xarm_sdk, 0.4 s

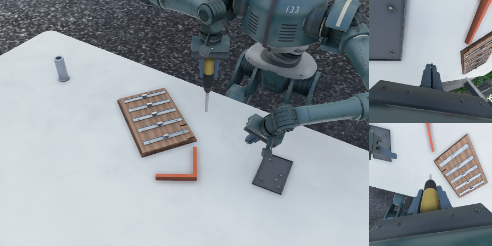R 422 -78 1018, -1 0 -100, 51 -86 0, 33. L 449 104 842, -22 -48 -85, 22 -87 44, 2. Base. Camera 1266 364 1692, -62 -39 -68, -54 84 1
right.set_servo_cartesian([421.7, -77.9, 1017.6, -179.9, 0.5, 30.9])
right.set_gripper_position(251)
left.set_servo_cartesian([449.5, 103.7, 841.6, 152.6, 17.2, 5.7])
left.set_gripper_position(14)
base.move(0.0, 0.0, 0.0)

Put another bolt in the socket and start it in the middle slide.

right.set_servo_cartesian([413.7, -46.6, 1019.0, -179.9, 0.5, 30.2])
right.set_gripper_position(2)
left.set_servo_cartesian([444.8, 67.8, 844.5, 135.1, -2.9, -26.9])
left.set_gripper_position(3)
base.move(0.0, -0.1, 0.0)
